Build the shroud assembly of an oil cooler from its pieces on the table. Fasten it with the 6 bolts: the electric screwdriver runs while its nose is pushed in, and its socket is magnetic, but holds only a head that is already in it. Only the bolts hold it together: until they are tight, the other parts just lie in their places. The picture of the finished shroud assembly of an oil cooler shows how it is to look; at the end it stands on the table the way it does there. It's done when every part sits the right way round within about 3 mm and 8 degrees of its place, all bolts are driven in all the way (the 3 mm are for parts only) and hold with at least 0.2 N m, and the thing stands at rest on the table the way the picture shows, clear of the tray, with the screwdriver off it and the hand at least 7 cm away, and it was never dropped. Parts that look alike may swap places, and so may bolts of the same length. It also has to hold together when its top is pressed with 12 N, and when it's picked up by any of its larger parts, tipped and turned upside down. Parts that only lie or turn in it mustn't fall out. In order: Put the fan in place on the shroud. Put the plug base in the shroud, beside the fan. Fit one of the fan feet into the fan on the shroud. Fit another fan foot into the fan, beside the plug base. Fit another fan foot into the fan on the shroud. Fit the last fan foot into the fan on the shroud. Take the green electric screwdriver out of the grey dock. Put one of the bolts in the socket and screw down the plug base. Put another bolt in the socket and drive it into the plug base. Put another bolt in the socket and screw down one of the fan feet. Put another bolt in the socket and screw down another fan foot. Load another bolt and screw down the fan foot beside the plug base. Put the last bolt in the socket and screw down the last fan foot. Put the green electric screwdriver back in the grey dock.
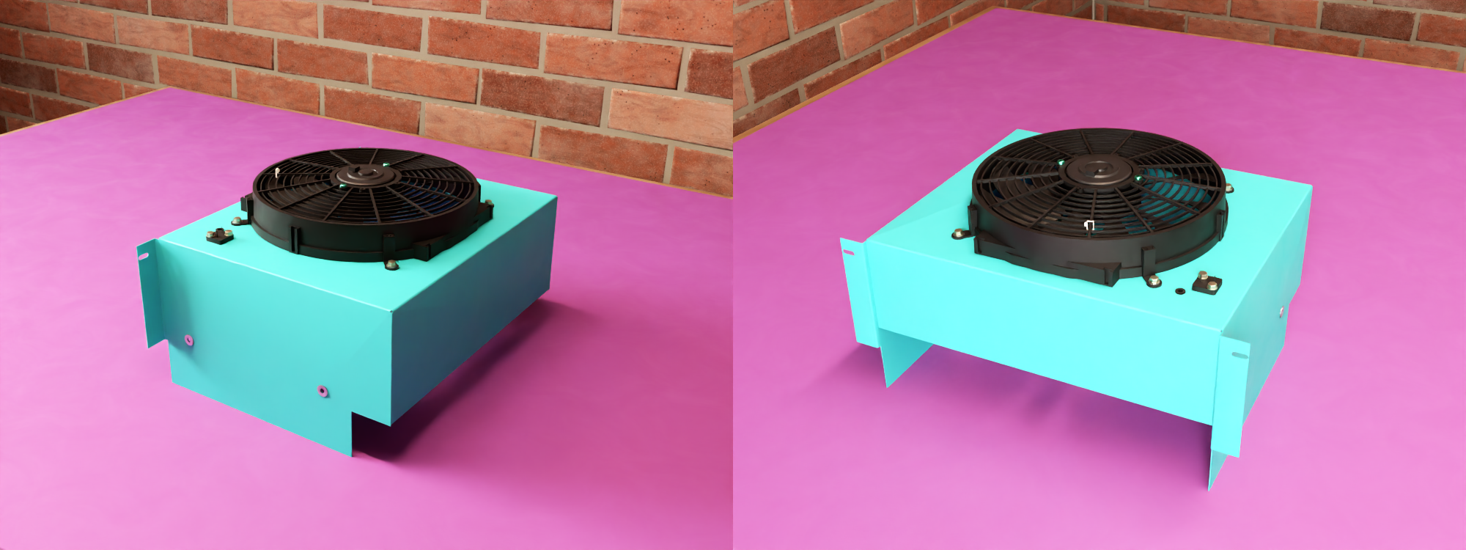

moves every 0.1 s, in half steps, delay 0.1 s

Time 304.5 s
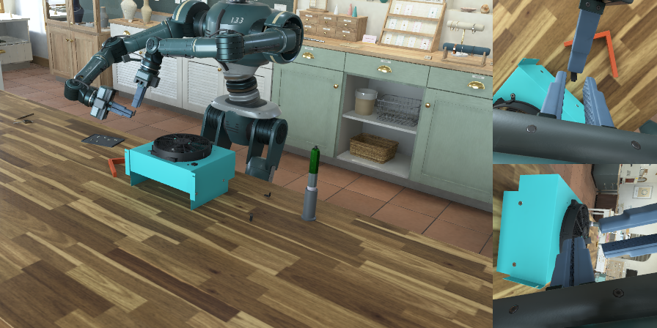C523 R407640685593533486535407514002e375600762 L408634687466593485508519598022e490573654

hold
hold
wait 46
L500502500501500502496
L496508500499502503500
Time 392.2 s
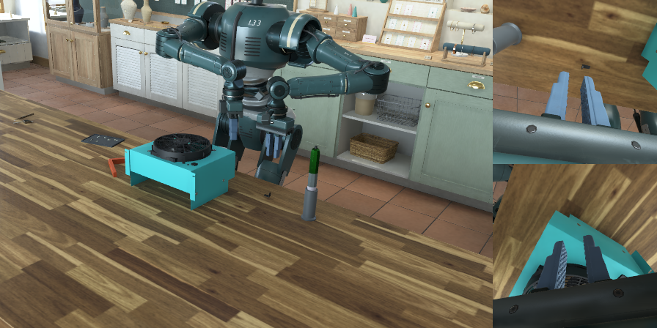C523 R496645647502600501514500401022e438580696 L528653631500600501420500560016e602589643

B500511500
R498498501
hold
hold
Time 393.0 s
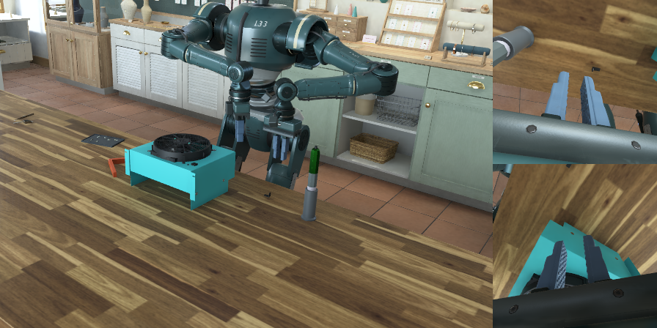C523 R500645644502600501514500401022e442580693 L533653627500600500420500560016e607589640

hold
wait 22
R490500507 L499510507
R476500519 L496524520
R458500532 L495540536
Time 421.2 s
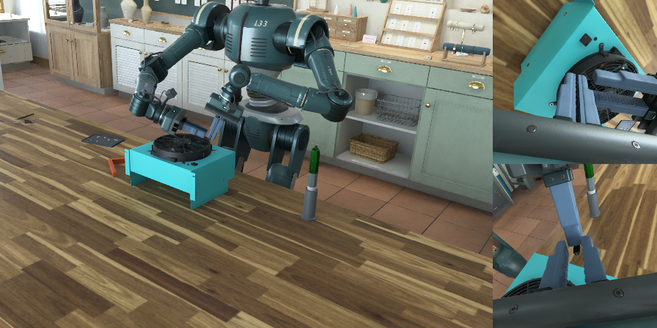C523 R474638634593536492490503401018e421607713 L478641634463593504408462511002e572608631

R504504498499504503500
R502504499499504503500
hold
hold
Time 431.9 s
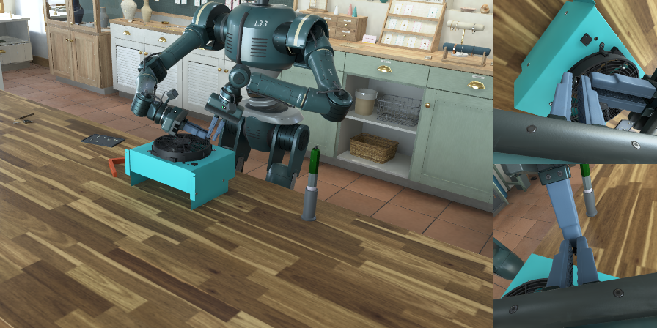C523 R475639633592537489487503401007e420608715 L478641634463593505408463511007e572608631

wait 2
L501500502
L503498501
L504494500
L504490500
L506484499
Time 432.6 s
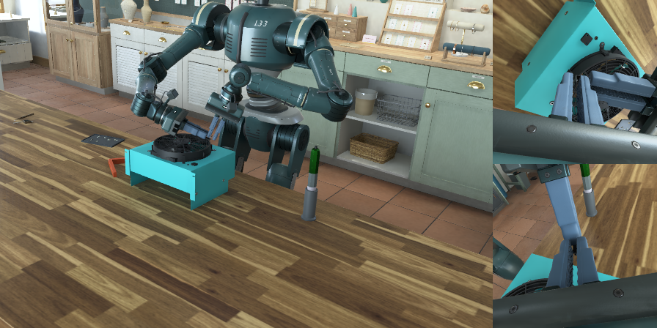C523 R475639633592537489487503401007e420608715 L478640634463593505408463511007e572608631

L510476497
R492496502 L510474497
R474490506496498502500 L508480498
R458488518486492511500 L507484501
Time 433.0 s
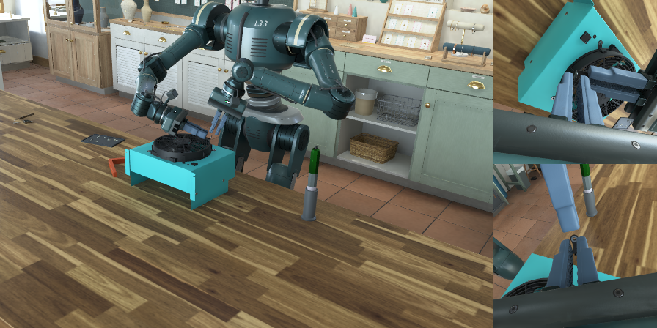C523 R474639634592537489487503401007e419608715 L480636633463593505408463511007e573606630

R457496539468482529500 L509480500
R465506555454472542500 L511474499
R470510561450464549500 L513468500
R474512561450458549500 L513464500
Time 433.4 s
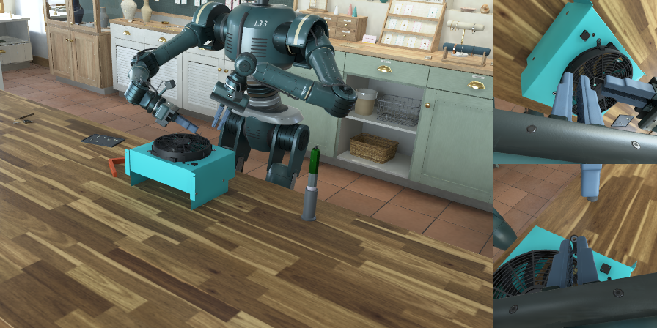C523 R466638641584553490502479402007e410604722 L482631633463593505408463511007e574604629

R475512563455452549500 L513464498
R475510563461448548500 L512468497
R475510563465446546500e469462528 L512474497
R474510561469444546500 L510480497e509484496
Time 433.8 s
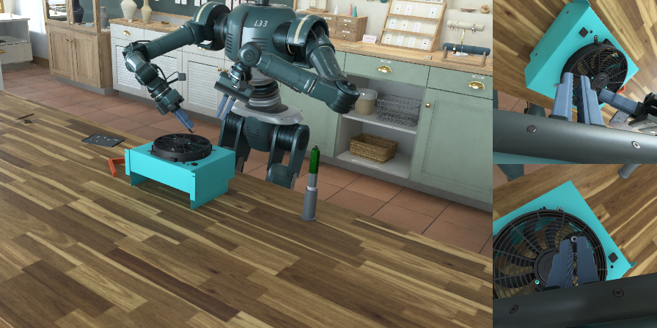C523 R460640655562578493546456423007e402598731 L485624633463593505408463511007e576600628

R473510560474440546500 L507484501
R473508560480438545500 L505490502
R472508561484436545500
R471508559490434543500
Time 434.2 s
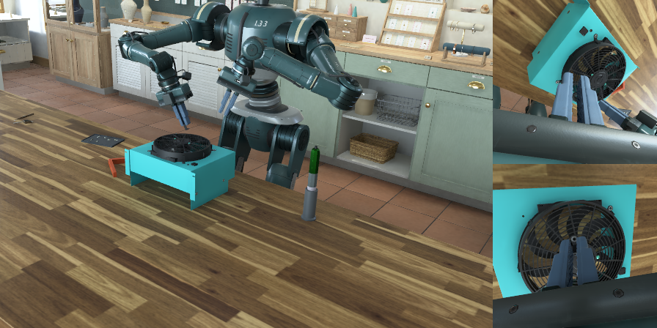C523 R455642669534594496587468463007e397590736 L487620633463593505408463511007e577598628

R474510557495436540500
R480514545499448534500
R486524527502468521500
R493526512503486510500
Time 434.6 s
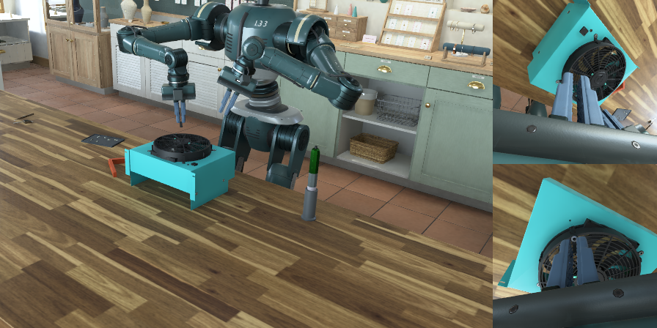C523 R450645681504600500600496509007e395585737 L487620633463593505408463511007e577598628

R498516505
hold
R500500500500500500500
R500500500
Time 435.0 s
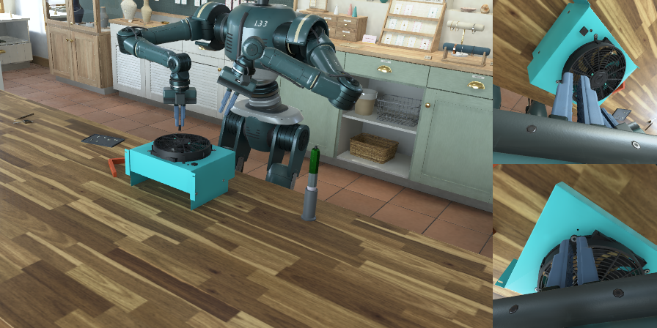C523 R449648683500600501599500515007e396586736 L487620633463593505408463511007e577598628

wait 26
R502502499
R503506496
R505510496
R503510496
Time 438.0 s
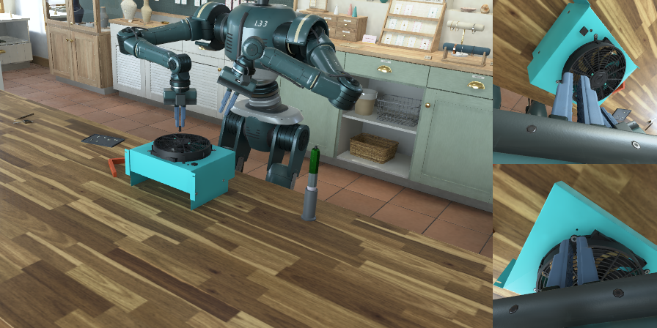C523 R449649682500600501599500515007e396586736 L487620633463593505408463511007e577598628

R501506497
R499504498
hold
hold
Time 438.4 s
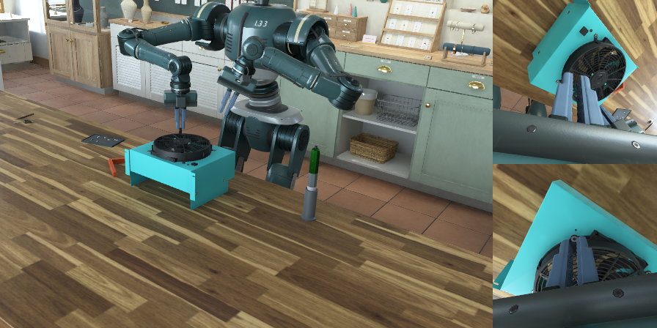C523 R450651682500600501599500515007e396587735 L487620633463593505408463511007e577598628

R500502500
hold
hold
R499500498
R497502499
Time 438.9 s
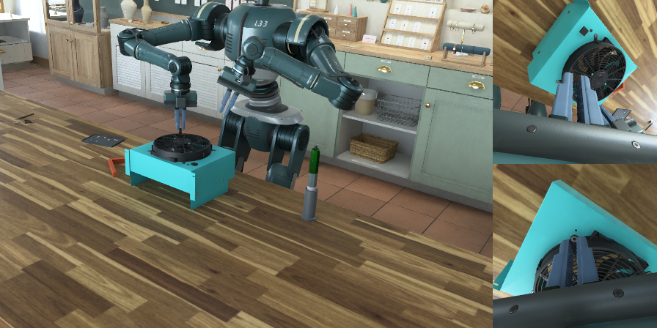C523 R450651682500600501599500515007e396587735 L487620633463593505408463511007e577598628

R499502498
hold
R502500499
R504502498
R503502501
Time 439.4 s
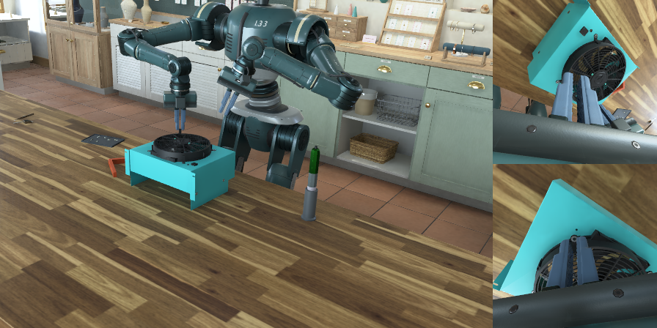C523 R449651681500600501599500515007e396588735 L487620633463593505408463511007e577598628

hold
R501500502
R501502502
R499502503
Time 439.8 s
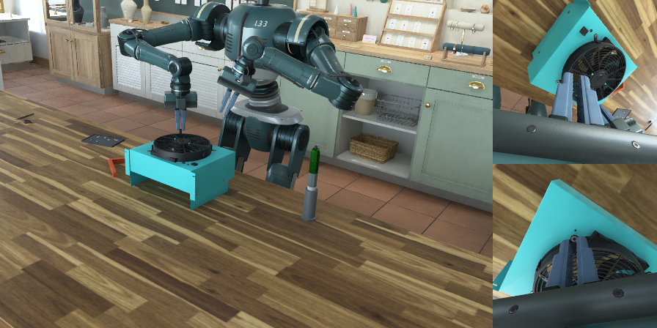C523 R450651682500600501599500515007e397588735 L487620633463593505408463511007e577598628

hold
R497500499
R497502499
R497502499
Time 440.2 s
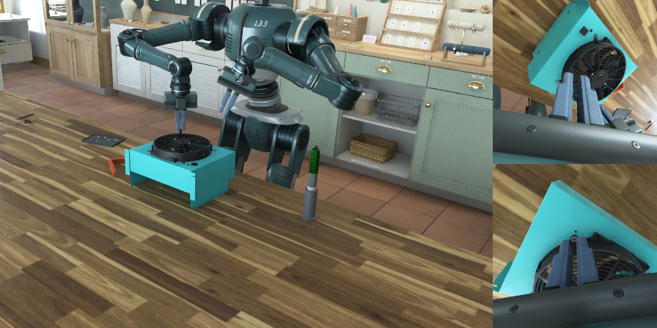C523 R450652682500600501599500515007e396588735 L487620633463593505408463511007e577598628

R499502498
hold
R503500501
R503500501
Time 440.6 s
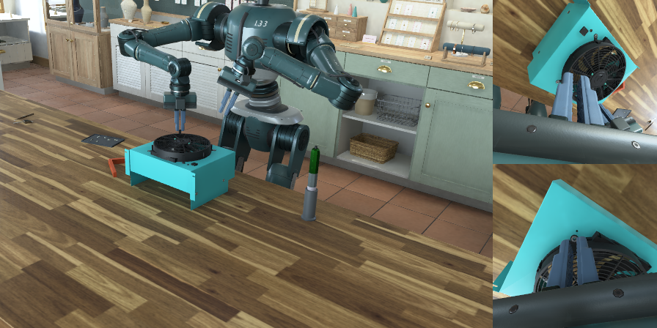C523 R449652682500600501599500515007e396588735 L487620633463593505408463511007e577598628

hold
hold
hold
Re501520506
hold
